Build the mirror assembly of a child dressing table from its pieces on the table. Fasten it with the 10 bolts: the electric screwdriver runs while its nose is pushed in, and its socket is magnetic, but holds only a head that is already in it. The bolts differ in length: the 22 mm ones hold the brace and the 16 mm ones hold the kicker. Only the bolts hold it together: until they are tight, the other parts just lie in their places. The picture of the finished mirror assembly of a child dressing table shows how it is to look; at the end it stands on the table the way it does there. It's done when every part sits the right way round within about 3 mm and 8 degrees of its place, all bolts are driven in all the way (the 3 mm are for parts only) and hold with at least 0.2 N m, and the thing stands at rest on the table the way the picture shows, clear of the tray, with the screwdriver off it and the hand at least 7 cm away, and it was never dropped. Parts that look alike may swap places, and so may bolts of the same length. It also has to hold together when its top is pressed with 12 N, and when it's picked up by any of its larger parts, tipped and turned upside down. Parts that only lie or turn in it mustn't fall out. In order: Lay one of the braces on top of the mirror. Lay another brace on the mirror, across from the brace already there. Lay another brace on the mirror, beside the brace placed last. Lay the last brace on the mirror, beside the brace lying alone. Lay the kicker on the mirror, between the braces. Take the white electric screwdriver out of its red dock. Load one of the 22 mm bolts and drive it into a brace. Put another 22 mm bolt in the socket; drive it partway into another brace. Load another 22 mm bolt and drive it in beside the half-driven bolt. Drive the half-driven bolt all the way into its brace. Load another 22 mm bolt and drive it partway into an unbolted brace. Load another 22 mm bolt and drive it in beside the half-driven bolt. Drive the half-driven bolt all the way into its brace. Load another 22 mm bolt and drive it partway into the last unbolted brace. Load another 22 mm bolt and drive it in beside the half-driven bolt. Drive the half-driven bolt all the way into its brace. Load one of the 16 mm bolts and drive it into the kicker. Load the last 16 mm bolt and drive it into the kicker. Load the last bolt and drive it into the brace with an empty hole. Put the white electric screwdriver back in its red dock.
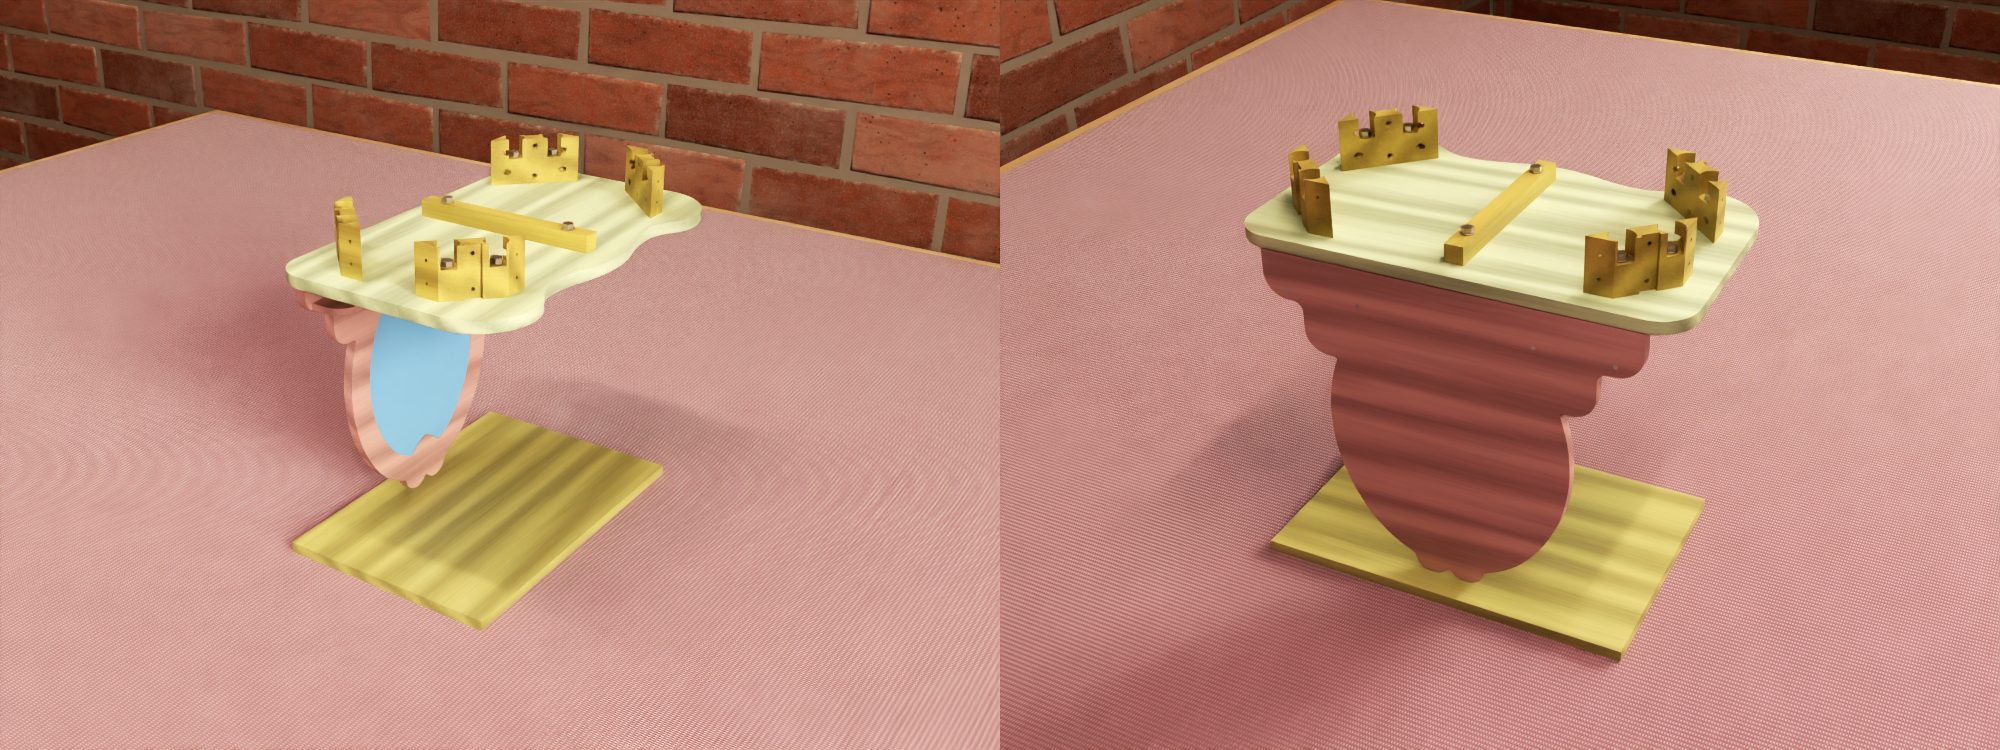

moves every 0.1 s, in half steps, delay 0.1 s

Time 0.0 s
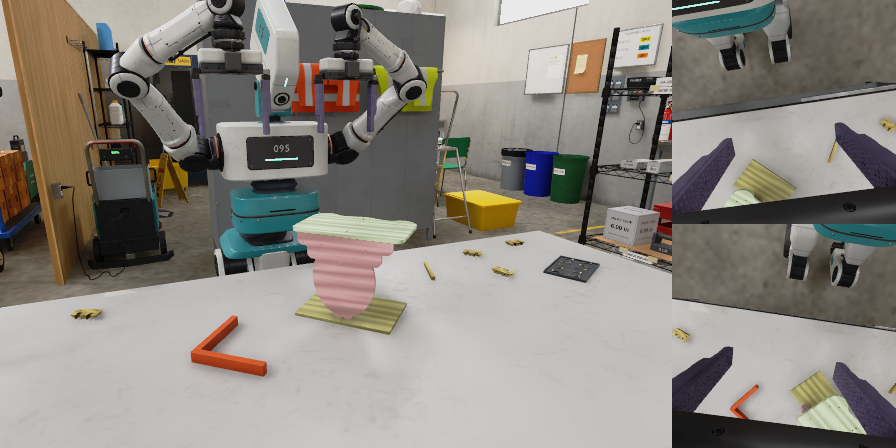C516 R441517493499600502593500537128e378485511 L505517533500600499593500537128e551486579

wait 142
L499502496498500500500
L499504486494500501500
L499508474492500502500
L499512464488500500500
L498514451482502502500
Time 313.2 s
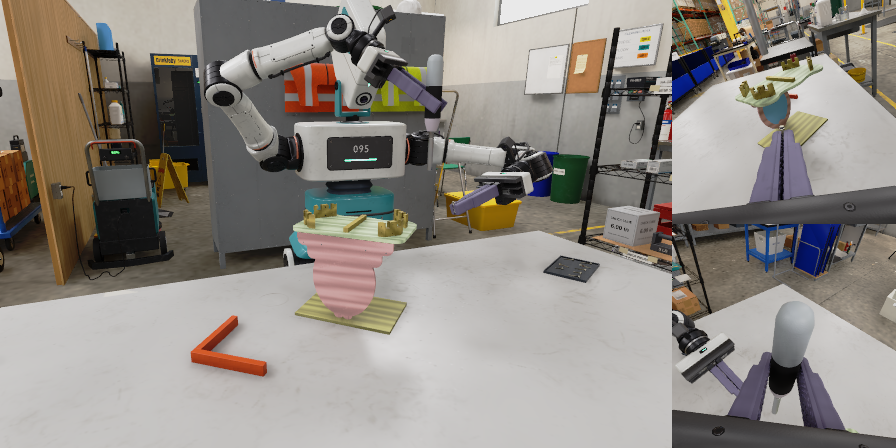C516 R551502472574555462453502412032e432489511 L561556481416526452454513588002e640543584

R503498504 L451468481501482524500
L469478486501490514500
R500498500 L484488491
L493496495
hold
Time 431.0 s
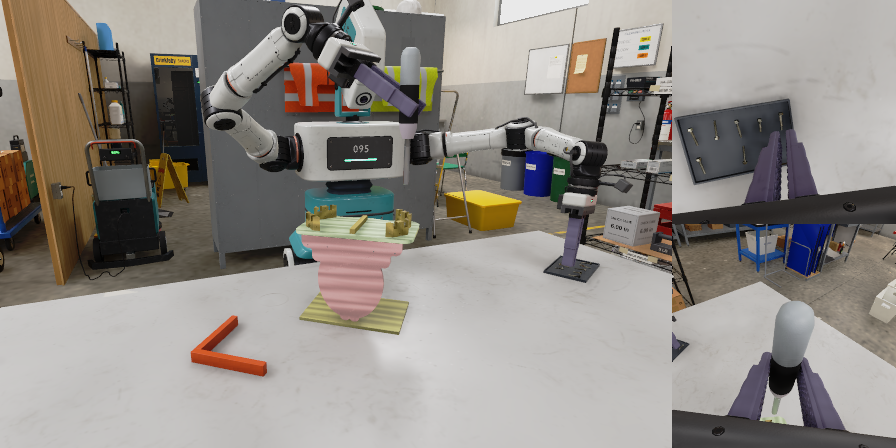C516 R532503435575554462453502412032e432503503 L640595496490599490433486427007e637523577

hold
hold
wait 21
L502504498
L505510493
L508516490
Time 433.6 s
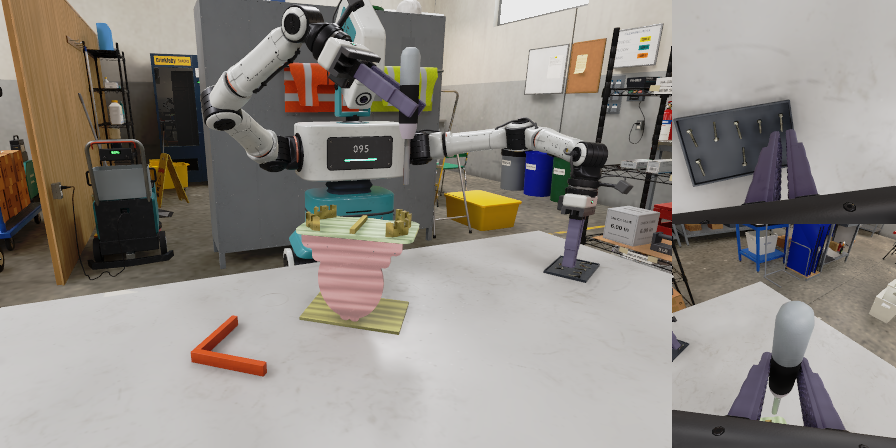C516 R532503435575554462453502412032e432503503 L640596495490599490433486427007e637524577

L508520490
L507518493
L504514497
L502510500
L502504502
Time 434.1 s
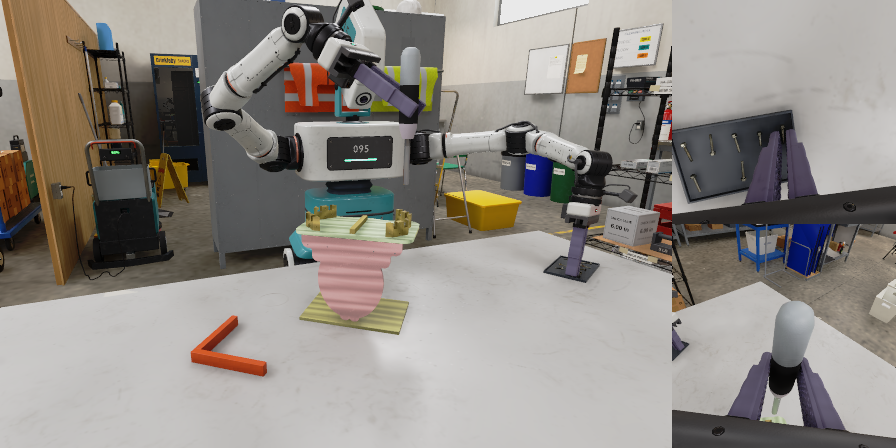C516 R532503435575554462453502412032e432503503 L641601493490599490433486427007e636526574

L503502504502500498500
L505502503505500497500
L502504502509500494500
L502504502512500489500
L502504500512500489500
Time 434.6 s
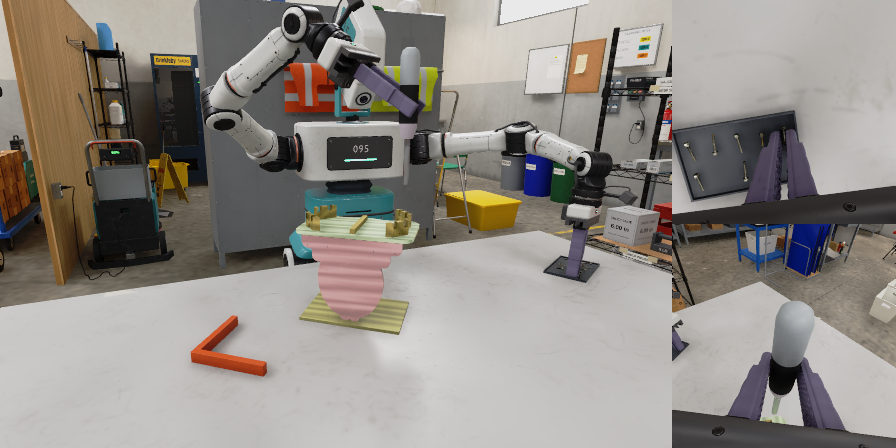C516 R532503435575554462453502412032e432503503 L642601494494600495433492426007e635526572

L502502500508500490500
L502502500505500493500
hold
hold
L500500500500500500493
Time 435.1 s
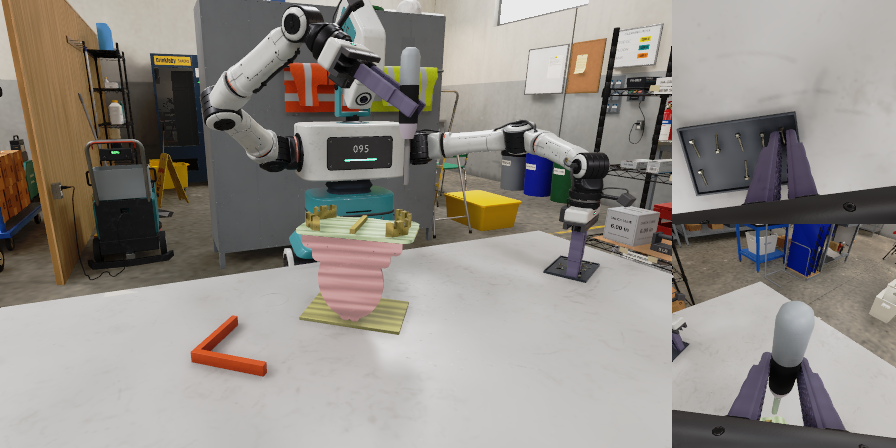C516 R532503435575554462453502412032e432503503 L642602494500600501433500426007e632524567

hold
hold
hold
hold
hold
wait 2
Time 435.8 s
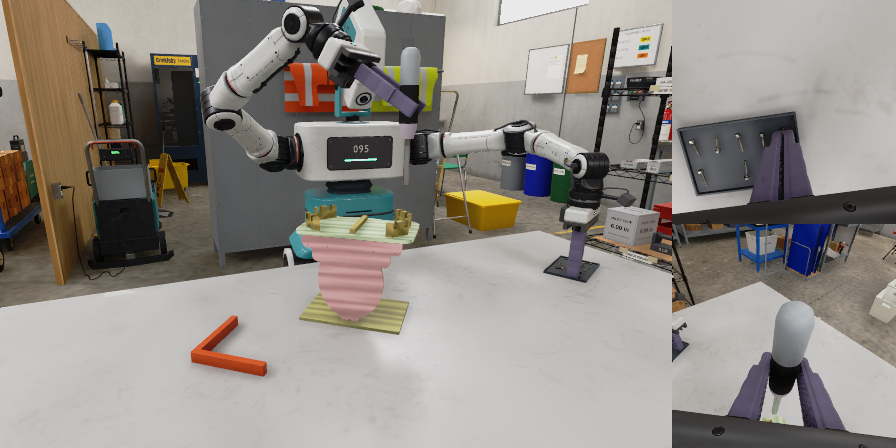C516 R532503435575554462453503412032e432503503 L642602493500600501433500426001e632524567

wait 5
L500498500
L498486500
L496472501498502500500e501482506
L485462497490506502500
L469458490482514502500
L450456484472524502500
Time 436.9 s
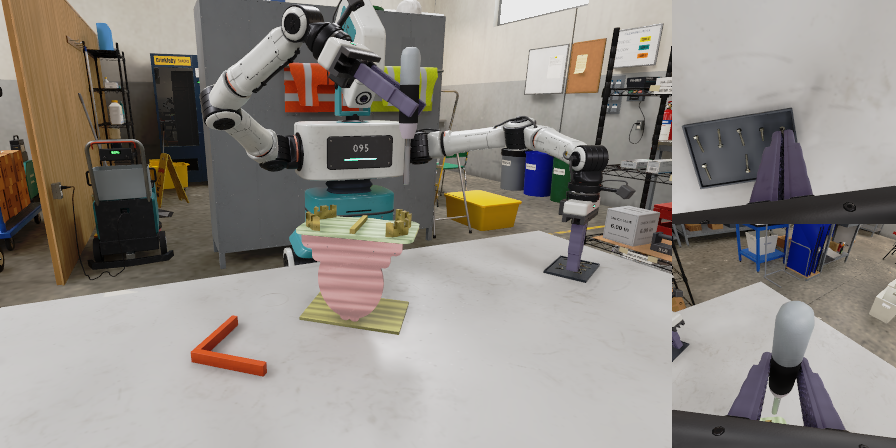C516 R532503435575554462453503412032e432503503 L641596493499600497431498428002e633521570

L431456479462532504500
R501498504 L420458477458536504500
R503498505 L416460476456538503500
R510498518 L414460476454540503500
R520496537 L412460479454540503500
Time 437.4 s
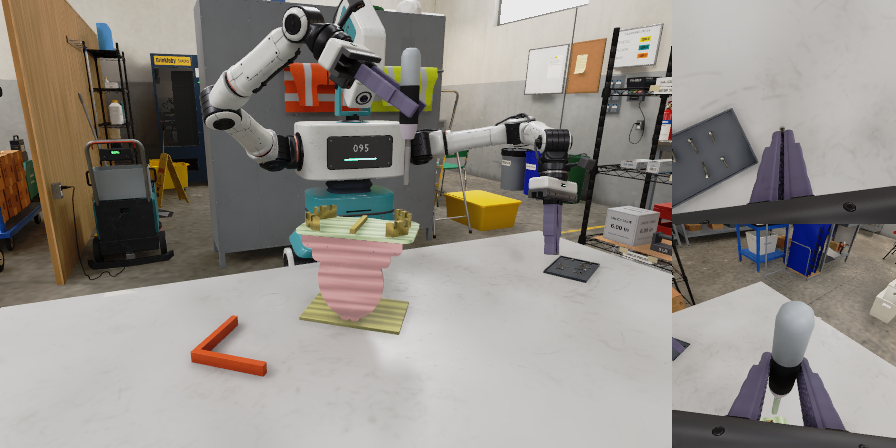C516 R533503436575555462453503412032e432503503 L622585488493593464413476456002e640521586

R529492551 L413460481454540505500e511516545
R534492558 L413458481454538505500
R535494562 L413456481454538503500
R533496563 L411454483454540503500
R531496561 L409454485454540503500
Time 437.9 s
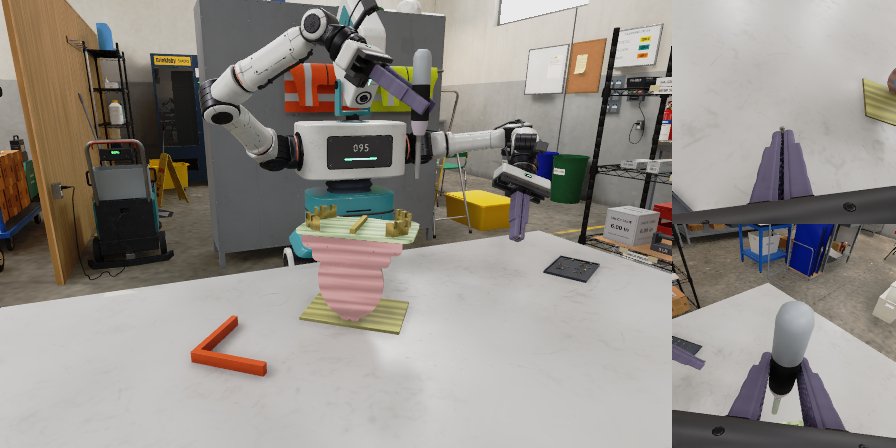C516 R540502450575555462453502412032e431499505 L598573483472570434406466504002e643526597

R530500559 L410454487454540503500
R530500557e509478513 L410452489454540503500
R532502557502498502500 L409450492454540503500
R531500553 L407452492454538503500
R525498544 L409454492454538503500
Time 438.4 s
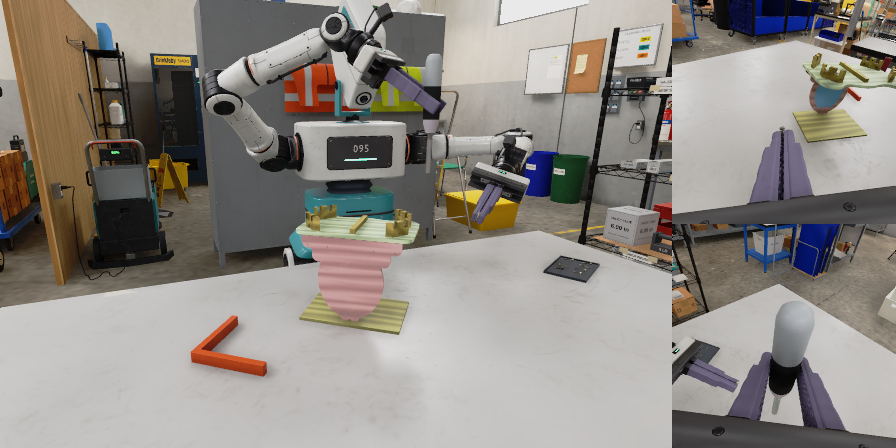C516 R549502466574555463453503412032e433494508 L573560480443538427418476552002e643533596

R516498529 L414456491456536503500
R507498515 L421458491460532502500
L439466492472522502500
L462476491484512501500
L480486494492506502500
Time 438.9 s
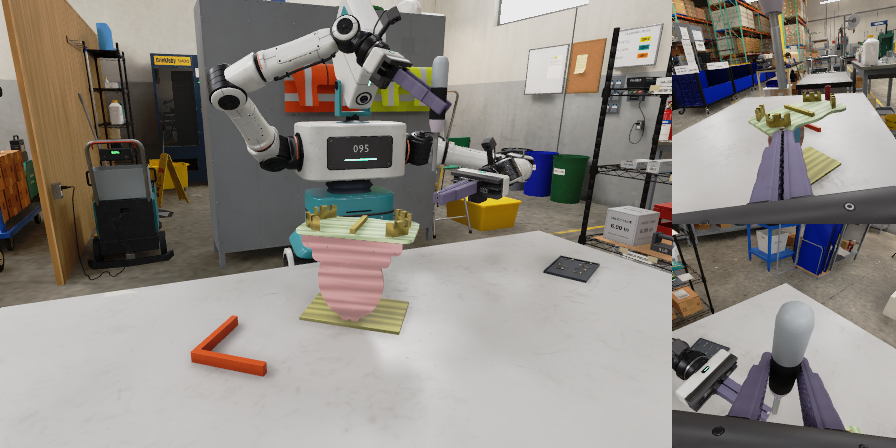C516 R553503473574556463454503411032e435492509 L552549477422511438438499578002e639549584

R500498500 L491494496
hold
hold
hold
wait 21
R500502500
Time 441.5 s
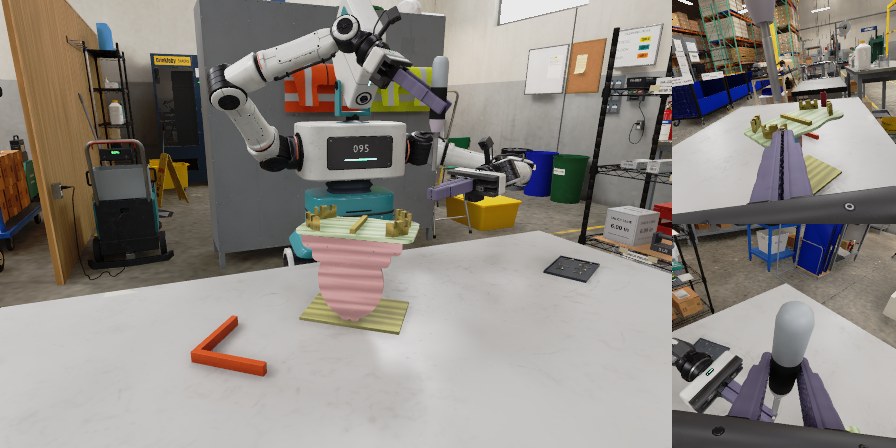C516 R553502473574556463454503411032e435492509 L549548476420509440440502580002e638551581

R498516500
R496530501
R496532499
R498528498
R500518502
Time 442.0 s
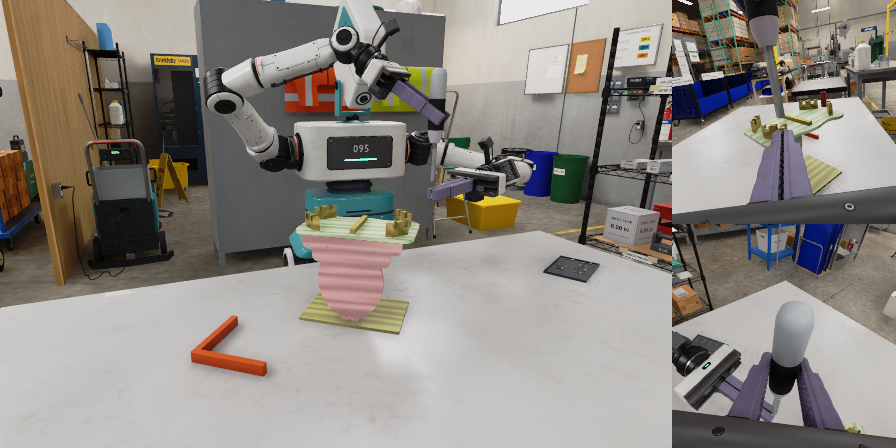C516 R552509472574556463454503411032e433494508 L549548476420509440440502580002e638551581

R502508502
R500506500
R500506500
R500504498
L500498500
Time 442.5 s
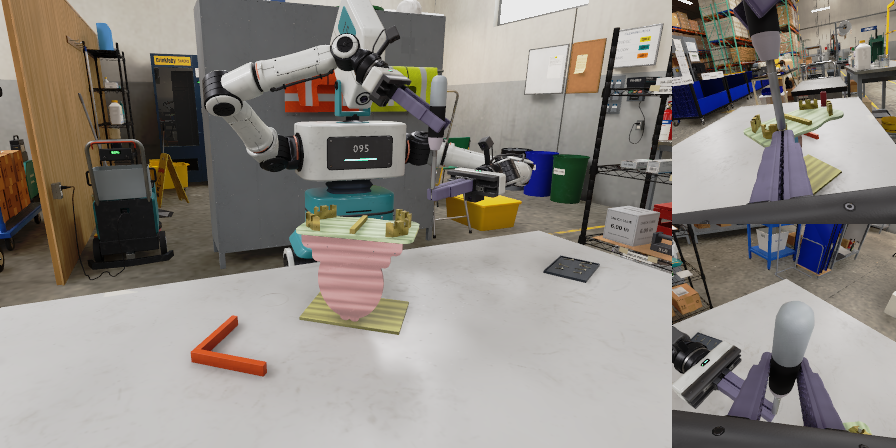C516 R553512472574556463454503411032e432495507 L549548476420509440440502580002e638551581

R500500500498502500500
R500500502
R498500502
R496500503
R496498499
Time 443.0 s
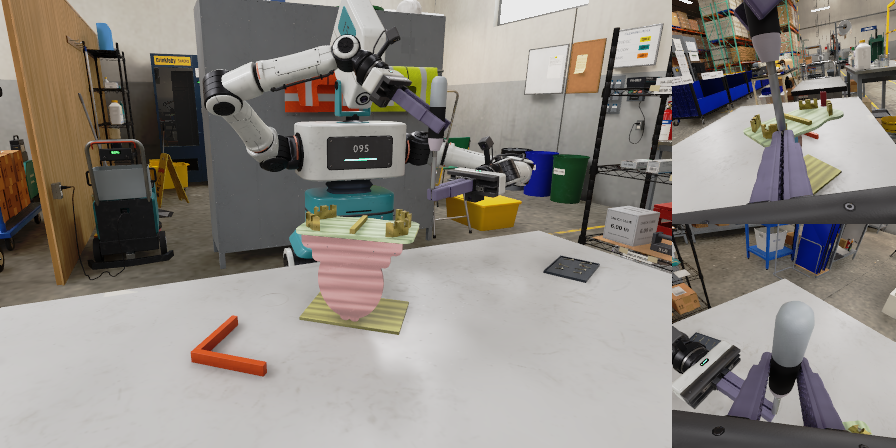C516 R553512473574555462453502412032e432495507 L549548476420509440440501580002e638551581

R497498496
R499500496
R502502500
R500504502
R500508502
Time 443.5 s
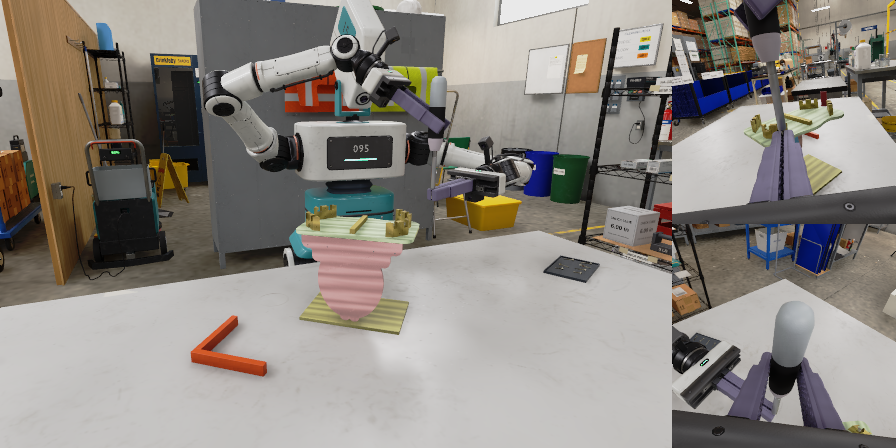C516 R553512472574555462453503412032e432495507 L549548476420509440440501580002e638551581

R498512500
R498514500
R500512500
hold
hold
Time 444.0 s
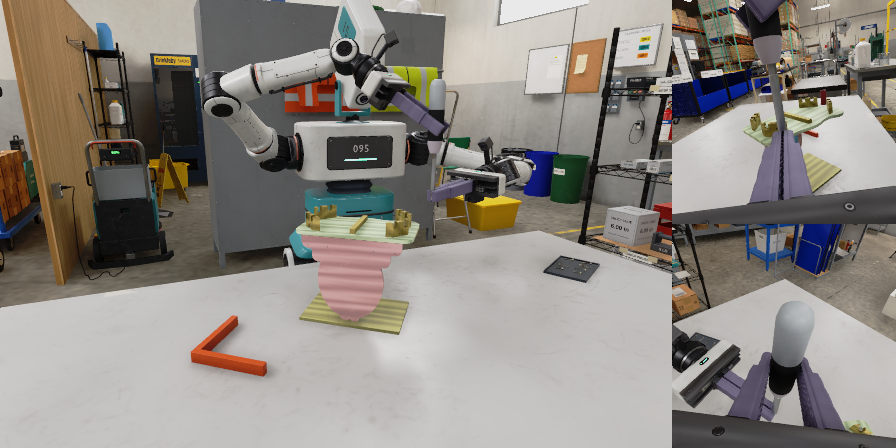C516 R553513473575555462453503412032e431496507 L549548476421510440440501580001e638551581

R500506500
R500498500
R500494500
R500496502
hold
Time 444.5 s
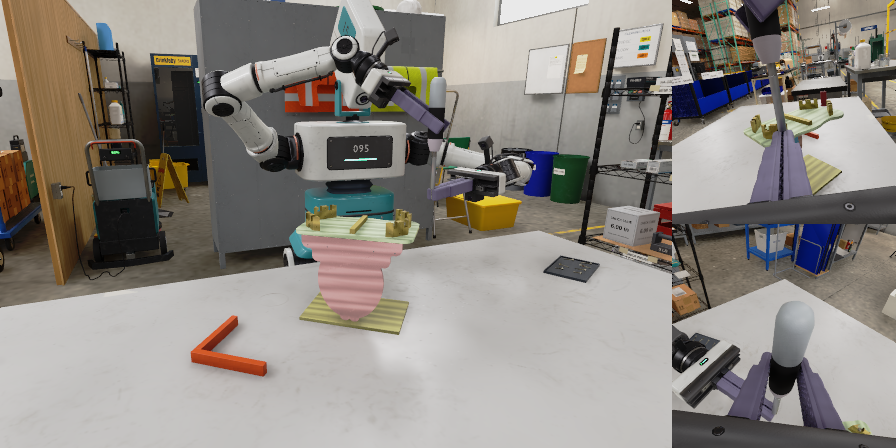C516 R553512472574555462453503412032e432495507 L549548476420509440440502580001e638551581

hold
hold
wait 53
L500500500500500500515
L500500500500500500510
hold
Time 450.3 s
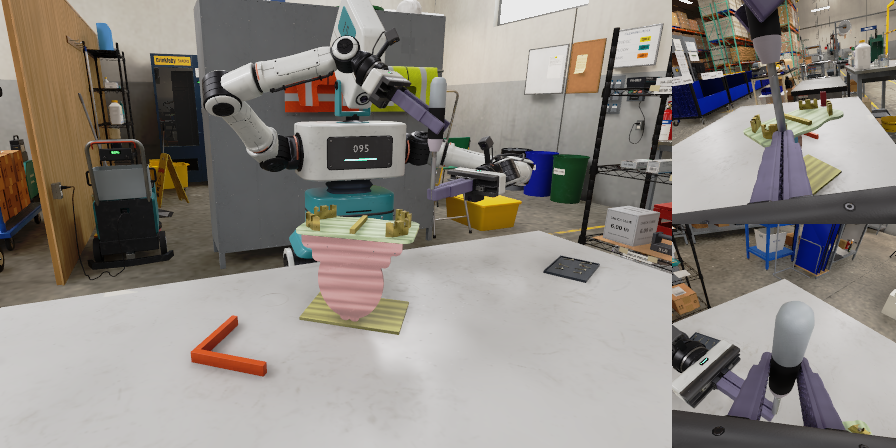C516 R553512473574555462453502412032e432495507 L549548476420509440440502580001e638551581

hold
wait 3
R500496500
R500496498 L502500502
R497496496 L507500503
R495496497 L509500506500500500496
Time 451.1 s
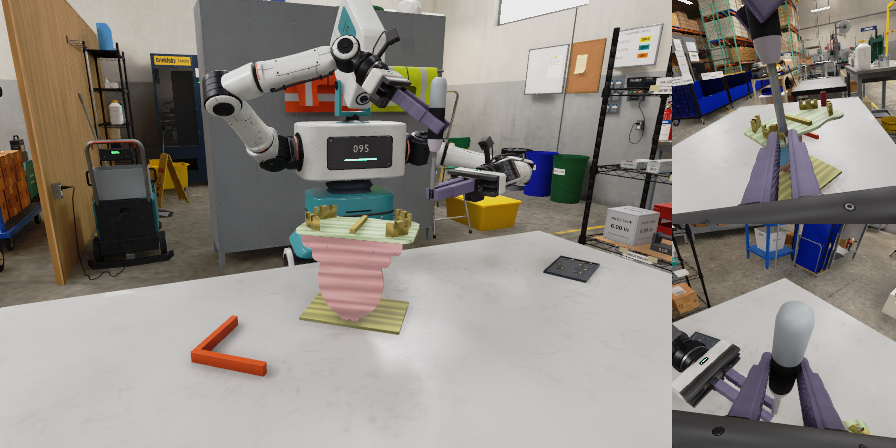C516 R553512472574556462453502412032e432495507 L549548476420509440440502580011e638551581

R491494496 L512500508
R488492490e491500504 L512500510500500498500
R481484477 L510500508503500495500e506480509
R472476461 L500498502508500490500
R462474442 L484496489518496480500e500434471
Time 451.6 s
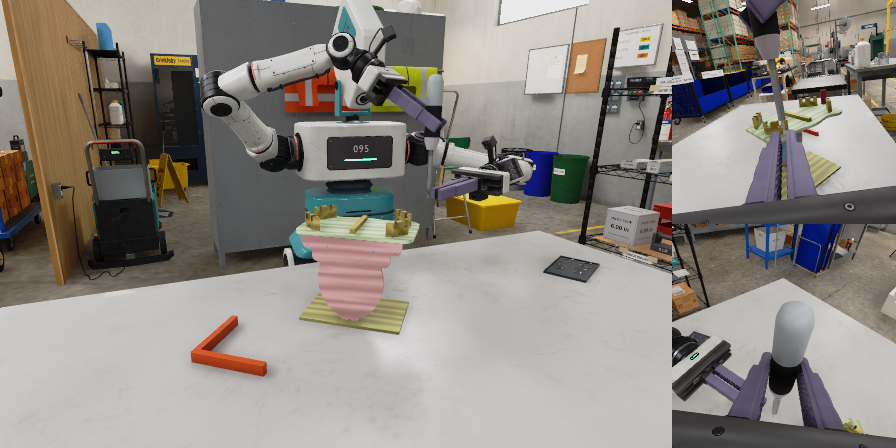C516 R550510469574555462453502412032e430495507 L552548478421511440440502580004e639549584

R457480429500500498500e489522494 L468494474526494468500
R454488423 L458488464533492461500e468396423
R452494424 L453482456535490460500
R452504422 L447486449532486465500
R452502422 L440482447525486471500
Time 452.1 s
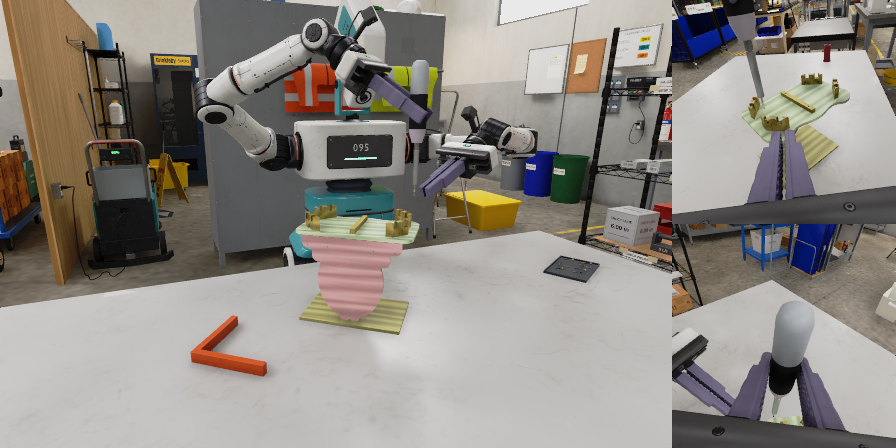C516 R538506451575555462453503412032e427500505 L543545470432546444436500577004e633526567

R458502431 L434486444518486480500
R464510444 L427492441508488490500
R478520462 L424496438498488500500
R488524480 L426498437489486508500
R495522495 L433502440482488514500
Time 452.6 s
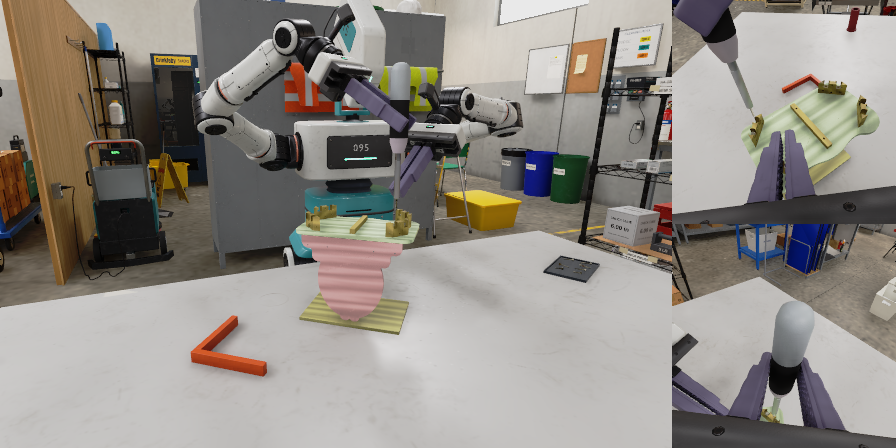C516 R528510433575555462454503411032e427506503 L525542454447564444427500569004e610510547

R498516500 L443510450482490514500e461500477
R500508502 L461526469486494511500
L479538486491498508500
R500498502 L491548498
L496544501498500502500
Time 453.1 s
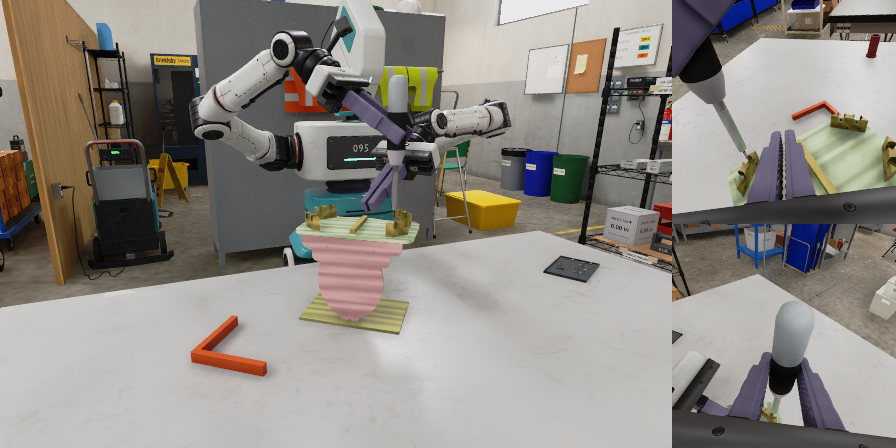C516 R527514433575555462453502412032e426508502 L512548442447552433422501563004e601511541

L498534502
R500498500 L500522502
L500514500
L498510500
L498508500
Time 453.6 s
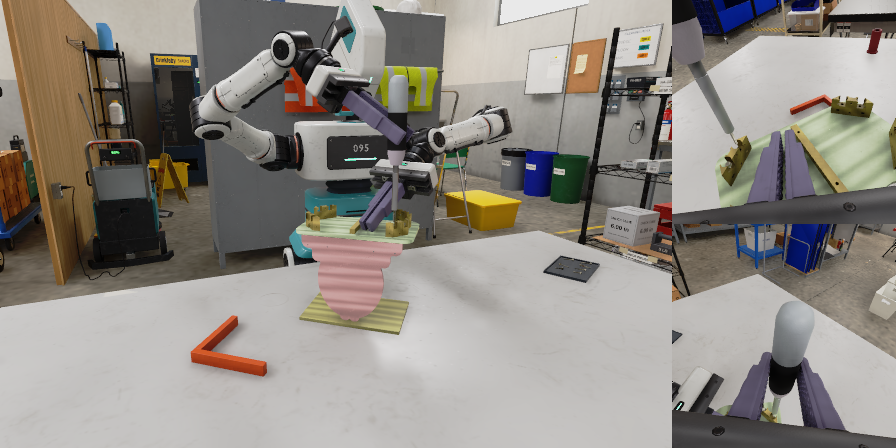C516 R527514432575555462453502412032e426508502 L512556442446551432422501563004e601515540

hold
hold
hold
hold
hold
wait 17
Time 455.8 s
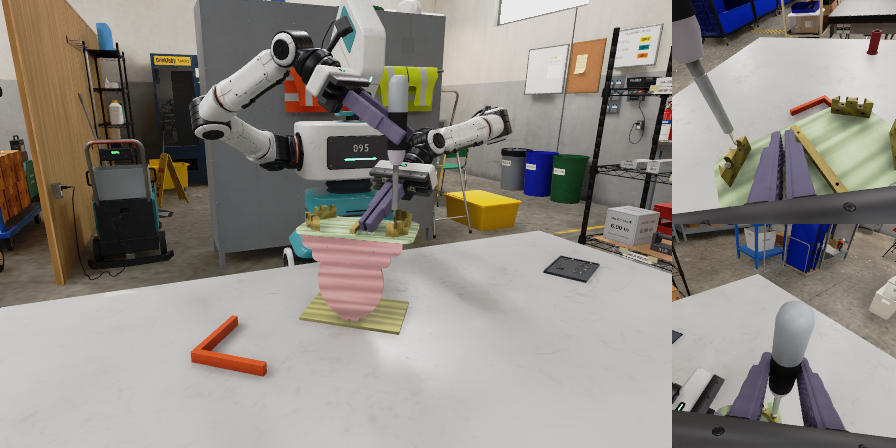C516 R527514433575555462453502412032e426508502 L512556442446550432422501563004e601515540

hold
hold
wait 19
R500504500
R500512500
R498514500
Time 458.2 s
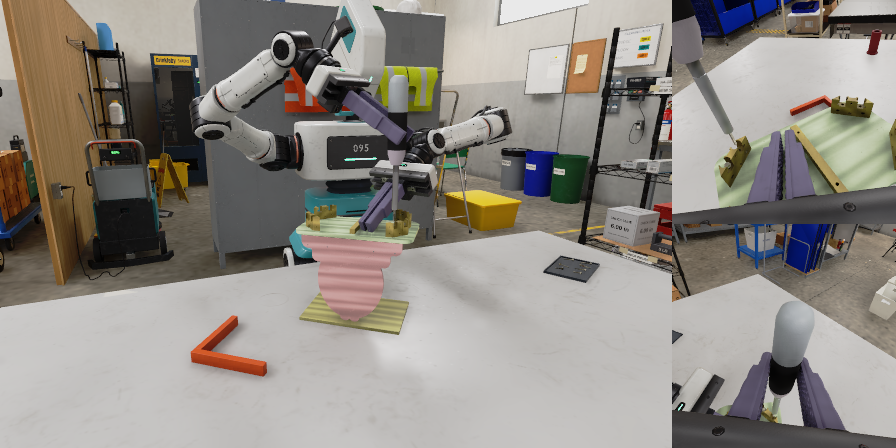C516 R527514433575555462453502412032e426508502 L512556442446550432422501563004e601515540

R498510500
R500506500
R500504500
R500504500
R500504500
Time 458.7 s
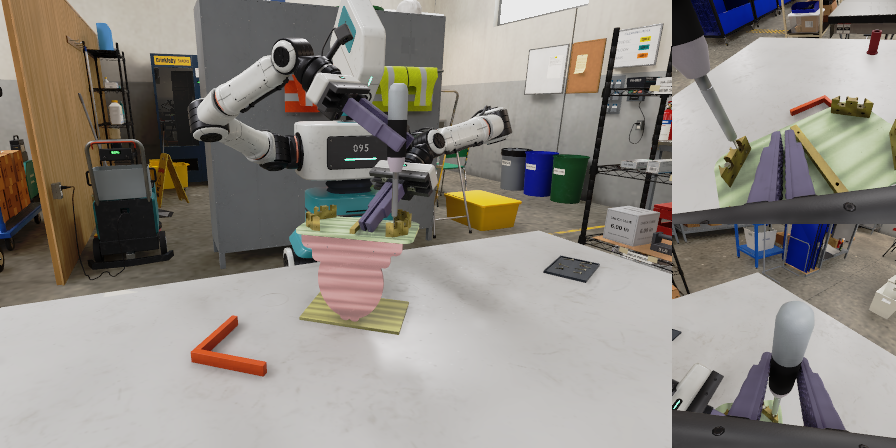C516 R527517433575555462453502412032e424510502 L512556442446550432422501563004e601515540

hold
hold
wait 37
R500502500
R500508502
R498512502
